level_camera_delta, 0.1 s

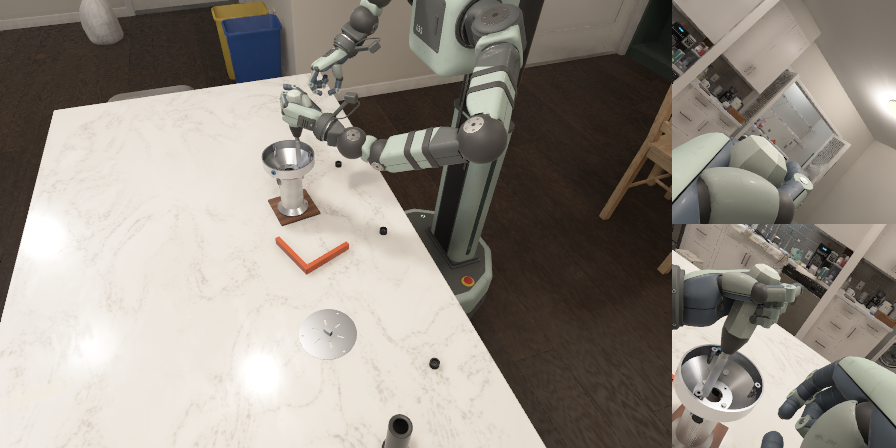R -31 578 1041, -5 93 -35, -95 -16 -28, 6, tips 15 26 90, 15 53 91, 5 37 62, -8 34 55. L -113 525 976, -34 -21 91, 92 14 38, 0, tips 31 -51 87, 17 -30 65, 5 -27 62, -7 -24 58. Base. Camera 1613, 0 70 71, 100 1 0

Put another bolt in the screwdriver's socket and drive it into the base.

R500500500500500500499t500501500i500499500m500500500r500500499 L500501500499500500500t498490495i501494478m500490484r499489484 B500500500
